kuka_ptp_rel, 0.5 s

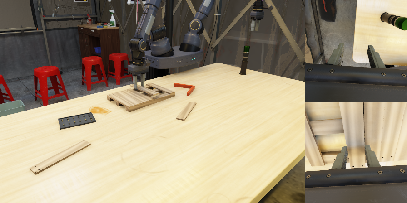R joints 17 37 -48 105 29 34 -79, 298 -521 55, 0 0 -100, 4 -100 0, 38. L joints 30 11 6 86 -20 75 -20, 400 451 301, -1 0 -100, 0 -100 0, 52. Torso joints 515. Base. Camera 1283 -1217 477, -71 58 -40, 63 78 0

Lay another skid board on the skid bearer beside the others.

R: PTP_REL {A1 1.03, A2 2.40, A3 1.61, A4 -1.52, A5 1.24, A6 -0.71, A7 0.76}
R: GRIP(31.7)
